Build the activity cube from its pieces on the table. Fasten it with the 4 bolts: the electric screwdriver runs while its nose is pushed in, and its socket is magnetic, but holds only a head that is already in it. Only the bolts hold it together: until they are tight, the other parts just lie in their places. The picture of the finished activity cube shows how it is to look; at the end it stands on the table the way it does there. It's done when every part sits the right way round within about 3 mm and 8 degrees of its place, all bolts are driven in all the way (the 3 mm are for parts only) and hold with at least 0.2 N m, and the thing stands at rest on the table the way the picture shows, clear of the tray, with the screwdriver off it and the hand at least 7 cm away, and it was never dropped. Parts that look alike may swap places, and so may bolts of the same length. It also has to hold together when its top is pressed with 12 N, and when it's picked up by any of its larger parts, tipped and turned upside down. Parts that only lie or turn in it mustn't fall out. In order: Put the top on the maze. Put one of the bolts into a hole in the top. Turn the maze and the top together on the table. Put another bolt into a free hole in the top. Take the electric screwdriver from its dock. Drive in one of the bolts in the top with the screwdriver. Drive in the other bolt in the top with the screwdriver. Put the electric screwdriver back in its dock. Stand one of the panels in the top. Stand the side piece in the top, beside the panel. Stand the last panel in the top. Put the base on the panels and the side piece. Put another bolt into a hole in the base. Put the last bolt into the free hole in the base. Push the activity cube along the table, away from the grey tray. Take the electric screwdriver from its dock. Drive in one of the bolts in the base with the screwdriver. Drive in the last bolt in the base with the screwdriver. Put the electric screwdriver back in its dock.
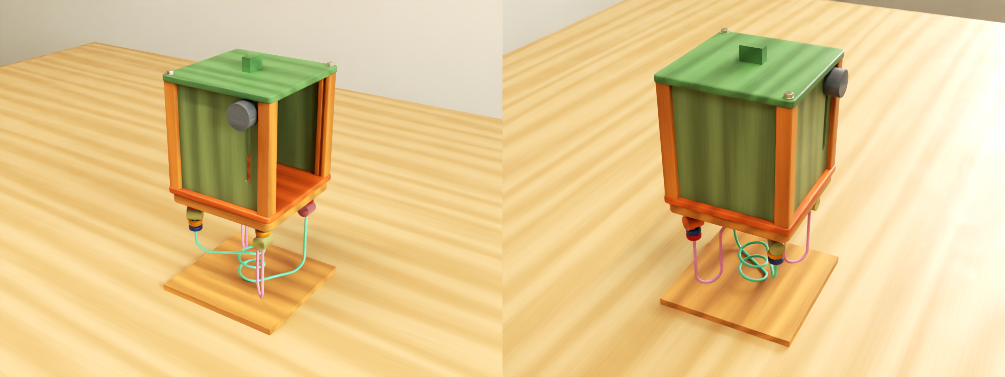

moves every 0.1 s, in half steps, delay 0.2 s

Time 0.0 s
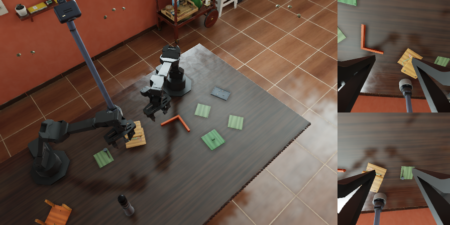C555 R438768395498600500423498436066 L481768431501600502422502437066

R497480500499500494500 L500482500494500501500
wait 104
R498480493499504494500
R494480475499514494500
R490484456498526496497
R483490435497538497500
R477494423497546497500
R473492422494550498500
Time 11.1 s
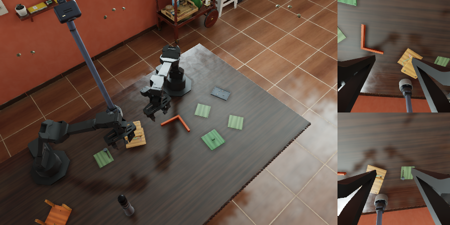C555 R438770391496600499417496444063 L481768431501600502422502437066

R471494425494552498495
R467496430494550498500
R467498432494550498500
R464498433493550499500
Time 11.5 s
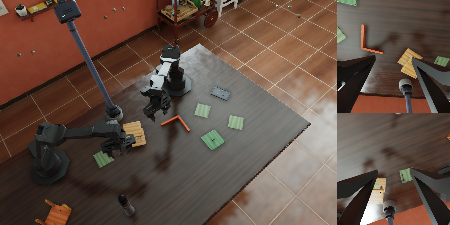C555 R434773380493600498405493469058 L481768431501600502422502437066

R464498433493552499496
R463500431493552499500
R460500432493550499500
R457500432493550499500
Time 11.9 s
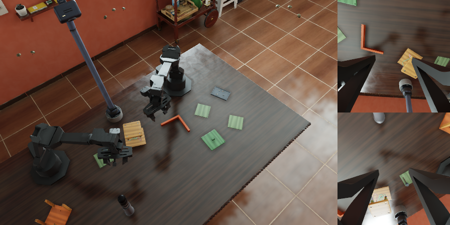C555 R430777370489599497401489497054 L481768431501600502422502437066

R455500435490550500496
R452500436490550500500
R451502440490550500500
R450502441490550500500
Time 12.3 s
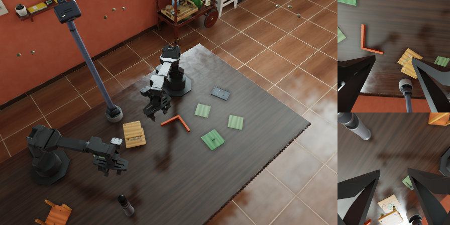C555 R423782360484599497404485525050 L481768431501600502422502437066

R447502442490550500495
R443502444490550500500
R440504447489550501500
R438504450489550501500
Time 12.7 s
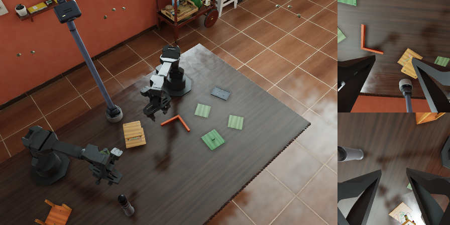C555 R416786351480598498415484550045 L481768431501600502422502437066

R438506453489550501496
R440504454489550501500
R438504455489550501500
R437506457487550503500
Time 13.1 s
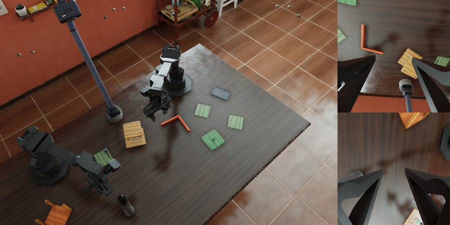C555 R408789345477597499430484570041 L481768431501600502422502437066

R435506460487550503495
R433506462487550503500
R432506463487550503500
R431504465486550504500
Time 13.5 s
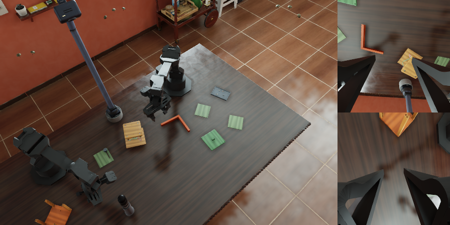C555 R398793339472596501453485587036 L481768431501600502422502437066

R430506469486550504496
R429506474486550504500
R431506478486550504500
R428508481487548507500
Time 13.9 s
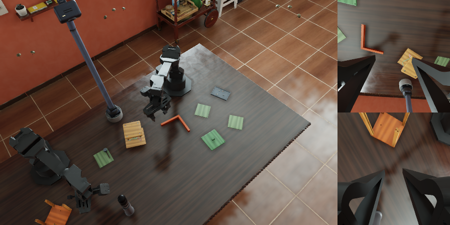C555 R387798333468595505482489598032 L481768431501600502422502437066

R429510484487548507495
R429512486487548507500
R435510491487544507500
R447506496488536506500
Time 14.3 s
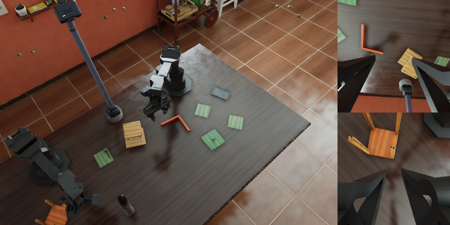C555 R377801331465593508506494600027 L481768431501600502422502437066

R463500498490524502500
R478494498493514499500
R488488498494508498503
hold
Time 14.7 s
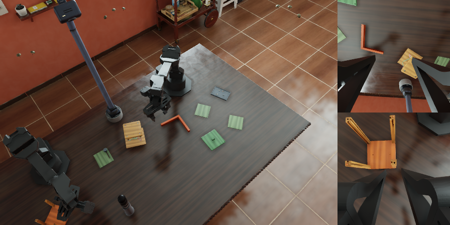C555 R369804331463592511525499597027 L481768431501600502422502437066

R497486497494502498496
hold
hold
hold
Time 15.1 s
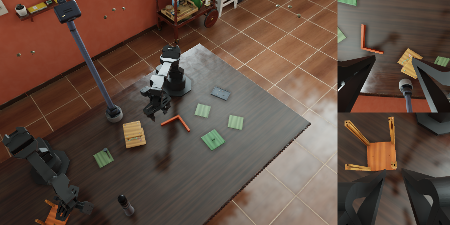C555 R369804331462592511526499596026 L481768431501600502422502437066

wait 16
R498488499
R496494502497500495500
R491506505498500496500
R483524505500500497500
R476538504
R475540503
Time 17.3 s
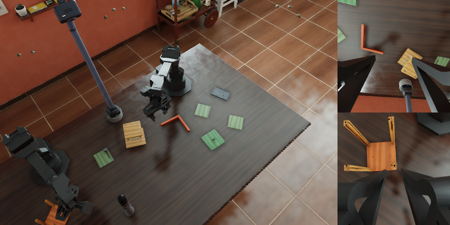C555 R368806331463592511526499597026 L481768431501600502422502437066

R480534502498502499500
R486526502
R489518501
R491510498
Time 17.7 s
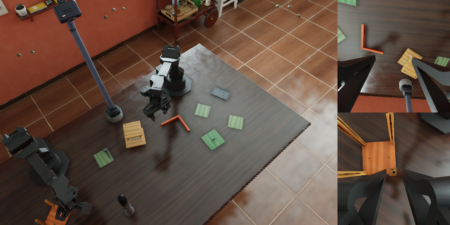C555 R365812332463592511526499596026 L481768431501600502422502437066

R494504498
hold
hold
hold
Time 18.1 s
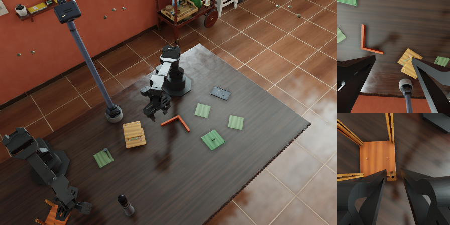C555 R364814333463592511526499597026 L481768431501600502422502437066

hold
hold
R497498497497502500474
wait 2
R497496497500500500500
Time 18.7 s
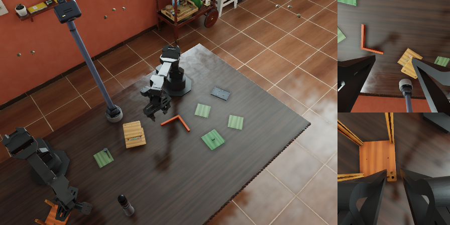C555 R364815333463592511527499596015 L481768431501600502422502437066

hold
hold
L500482503
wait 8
R498490496498500499500
R502474491495500496500
R503452487494498495500
R504430488
R507416485
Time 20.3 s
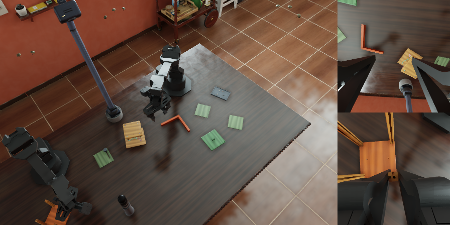C555 R364815333463592511526499597011 L481768431501600502422502437066

R504422488
R505436491
R505454491
hold
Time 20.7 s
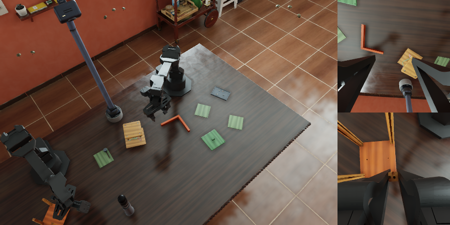C555 R364805332463592510525499597011 L481768431501600502422502437066

hold
hold
hold
hold
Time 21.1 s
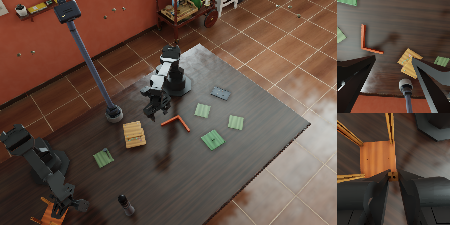C555 R364803332463592510525499597011 L481768431501600502422502437066

hold
hold
hold
hold
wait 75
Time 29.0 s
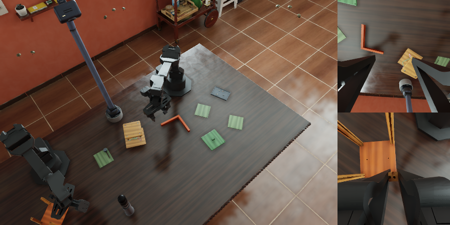C555 R364803332463593510525500597011 L481768431501600502422502437066

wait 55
R509486502497492495500 L492474509492506504500
R520488511499482494500 L483466517486514504500
R532486521500468490500 L472454529479526506500
R541482525503458487500 L463440540472536506496
R544480528503452484500 L462434547467542506500
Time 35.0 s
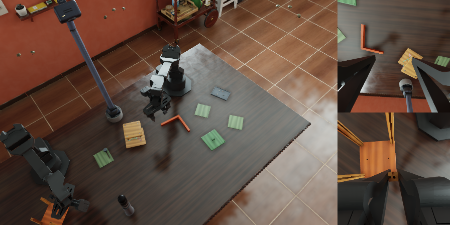C555 R365803332464593509523499597011 L480768432500600501421501439066

R543478527503452484500 L467436550465542508500
R540478527503450484500 L473438553464542507500
R540478527501450486500 L476442555465540505500
R539478529501450486500 L475448557465540505500
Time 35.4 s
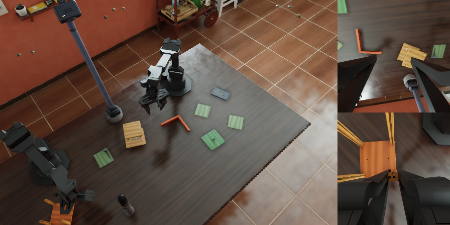C555 R372802337468595504496494600011 L474762438496599487409491459062

R540476530501450486500 L476454558463540504496
R539476531501450486500 L478458559463540504500
R539474531501450486500 L481462559465540502500
R538474533501450486500 L482464560463540501500
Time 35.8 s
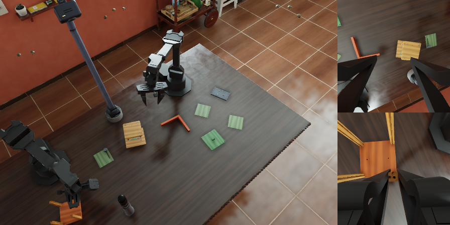C555 R378800341473596499468493595011 L471757446490596473403484482058

R536474534501450486500 L485468560463540501497
R535474536500450487500 L485470560463540501500
R535474536500450487500 L487474561463538501500
R535474536500450487500 L487478561462538500500
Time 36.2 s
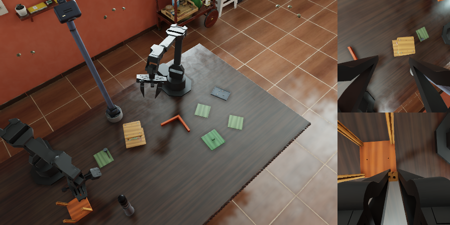C555 R382798345479598495446493584011 L469754454483591462401483503055

R536474534500450487500 L488480562462538500497
R539472534498450486500 L491484562460538499507
R543466532498450483500 L494486562460536499500
R545462534498450483500 L495492560460534499500
